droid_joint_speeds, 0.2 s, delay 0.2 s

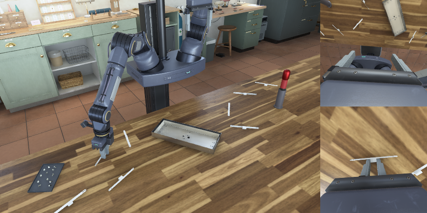R joints 28 64 -34 61 13 47 -93, 450 -588 14, -8 -7 -99, -70 71 1, 18. L joints -47 26 -1 74 -13 94 47, 376 -26 476, 0 0 -100, 0 -100 0, 110. Torso joints 564. Base. Camera 1275 -711 742, -76 39 -53, 48 87 -6

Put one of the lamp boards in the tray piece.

[0.24, -0.18, 0.27, 0.05, 0.14, 0.01, -0.30, 0.87, 0.00, 0.00, 0.00, 0.00, 0.00, 0.00, 0.00, 0.00, 0.000, 0.000, 0.000, 0.00]
